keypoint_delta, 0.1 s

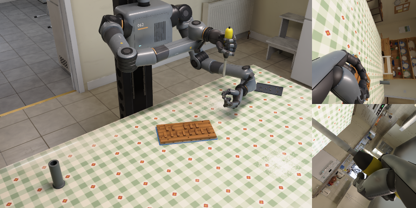R 310 562 1259, 17 6 -98, 98 4 17, 0, tips 38 57 105, 24 36 71, 6 36 70, -12 32 65. L 306 836 1324, -93 -24 -26, -11 -50 86, 0, tips 18 -41 107, 24 -53 108, 6 -44 68, -13 -41 61. Base. Camera 950, -1 55 84, 100 2 0

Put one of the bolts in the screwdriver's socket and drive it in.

R500498500500502501500502501t499504498i501508486m500509486r499511488 L479504490499498502501502494t500499499i500504498m500500500r500500500 B500500500
